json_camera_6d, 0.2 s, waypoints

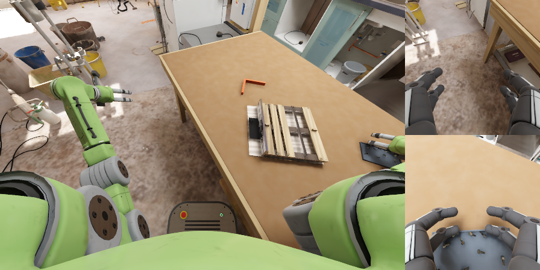R 818 35 637, 29 -10 95, 90 36 -23, 46, tips 18 -31 131, 18 31 131, -18 30 131, -18 -32 131. L -428 -190 695, -1 -18 98, 100 -2 1, 112, tips 18 64 146, 18 -64 147, -18 -64 146, -18 64 147. Base. Head 0 58. Camera 1338, 0 -53 -85
{"right": {"position": [0.818, 0.035, 0.637], "rotation": [0.322, -0.927, -0.193, 0.902, 0.363, -0.235], "gripper": 0.046, "thumb": [0.018, -0.031, 0.131], "index": [0.018, 0.031, 0.131], "middle": [-0.018, 0.030, 0.131], "ring": [-0.018, -0.032, 0.131]}, "left": {"position": [-0.428, -0.190, 0.695], "rotation": [-0.017, -0.983, -0.182, 1.000, -0.019, 0.009], "gripper": 0.112, "thumb": [0.018, 0.064, 0.146], "index": [0.018, -0.064, 0.147], "middle": [-0.018, -0.064, 0.146], "ring": [-0.018, 0.064, 0.147]}, "base": [0.000, 0.000, 0.000], "head": [0.000, 1.011]}

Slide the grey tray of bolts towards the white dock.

{"right": {"position": [0.814, 0.059, 0.633], "rotation": [0.390, -0.905, -0.168, 0.868, 0.422, -0.263], "gripper": 0.046, "thumb": [0.018, -0.031, 0.131], "index": [0.018, 0.031, 0.131], "middle": [-0.018, 0.031, 0.131], "ring": [-0.018, -0.031, 0.131]}, "left": {"position": [-0.427, -0.190, 0.694], "rotation": [-0.019, -0.983, -0.185, 1.000, -0.021, 0.009], "gripper": 0.112, "thumb": [0.018, 0.064, 0.147], "index": [0.018, -0.064, 0.147], "middle": [-0.018, -0.064, 0.146], "ring": [-0.018, 0.064, 0.147]}, "base": [0.000, 0.000, -0.001], "head": [0.000, 1.011]}
